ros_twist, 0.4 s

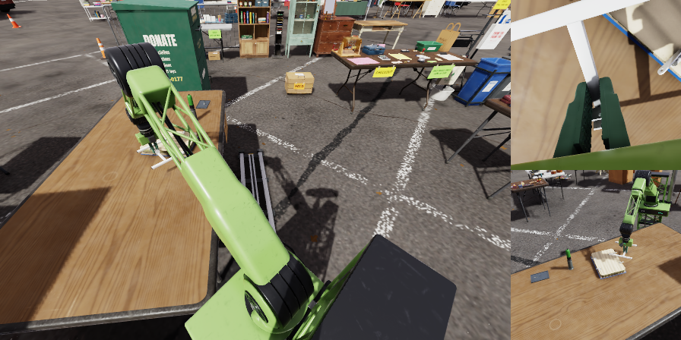R 1013 -50 78, 0 1 -100, 2 -100 -1, 11. Base. Camera -1 138 790, 51 -49 -71, -70 -72 0

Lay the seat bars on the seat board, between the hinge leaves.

twist: {linear: {x: 0.176, y: -0.129, z: -0.003}, angular: {x: -0.02, y: 0.01, z: 0.99}}
gripper: {position: 0.000}
cmd_vel: {linear: {x: 0.000, y: 0.000}, angular: {z: 0.000}}
